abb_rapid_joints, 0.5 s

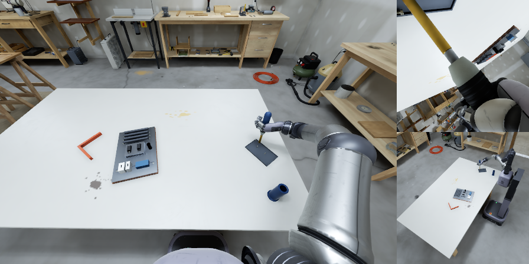R joints 106 37 -2 54 -107 75 -48, 633 -322 909, 95 28 -13, -31 91 -29, 0, tips 14 55 98, 18 60 105, 4 32 101, -10 44 100. Torso joints 737. Base. Head 0 50. Camera 129 -3 1406, 65 0 -76, 0 -100 0
MoveAbsJ [105.8,37.0,-2.5,53.7,-107.3,74.9,-47.7], vmax, fine, tool0;
g_MoveTo 0.0;
Set_thumb [14.0,55.1,98.3];
Set_index [17.6,60.1,104.7];
Set_middle [4.2,32.0,101.3];
Set_ring [-10.3,43.6,100.3];
Set_torso [737.3];
Set_base [0.0,0.0,0.0];
Set_head [-0.1,49.6];

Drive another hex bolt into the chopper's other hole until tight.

MoveAbsJ [107.8,30.4,-10.9,52.2,-120.9,82.2,-52.5], vmax, fine, tool0;
Set_thumb [14.9,65.1,92.3];
Set_index [16.9,54.0,103.2];
Set_middle [4.2,29.5,100.4];
Set_ring [-10.3,43.1,99.9];
Set_base [0.0,0.1,0.0];
